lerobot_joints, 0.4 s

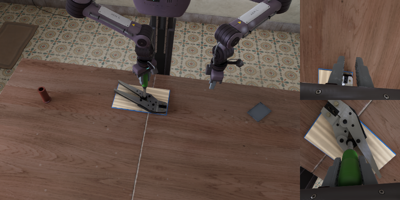R joints 95 18 -112 107 -68 -2 133, 394 -32 187, 1 1 -100, 71 -71 1, 30. L joints 103 63 -110 113 -80 3 51, 429 289 257, 1 0 -100, 100 3 1, 20. Torso joints 819. Base. Camera 1205 103 1170, -58 -8 -81, -15 99 1
{"right_j1.pos": 95.0, "right_j2.pos": 17.9, "right_j3.pos": -112.5, "right_j4.pos": 106.6, "right_j5.pos": -67.9, "right_j6.pos": -2.4, "right_j7.pos": 132.5, "right_grip.pos": 28, "left_j1.pos": 103.3, "left_j2.pos": 63.2, "left_j3.pos": -109.5, "left_j4.pos": 112.8, "left_j5.pos": -80.5, "left_j6.pos": 2.5, "left_j7.pos": 50.8, "left_grip.pos": 18, "t1.pos": 818.7, "forward.pos": 0.0, "left.pos": 0.0, "turn_left.pos": 0.0}

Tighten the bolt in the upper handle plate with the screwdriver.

{"right_j1.pos": 94.3, "right_j2.pos": 17.9, "right_j3.pos": -113.0, "right_j4.pos": 106.3, "right_j5.pos": -67.2, "right_j6.pos": -3.1, "right_j7.pos": 132.2, "right_grip.pos": 0, "left_j1.pos": 103.3, "left_j2.pos": 63.0, "left_j3.pos": -109.5, "left_j4.pos": 112.6, "left_j5.pos": -80.5, "left_j6.pos": 2.7, "left_j7.pos": 50.7, "left_grip.pos": 18, "t1.pos": 818.1, "forward.pos": -0.1, "left.pos": 0.1, "turn_left.pos": 0.0}
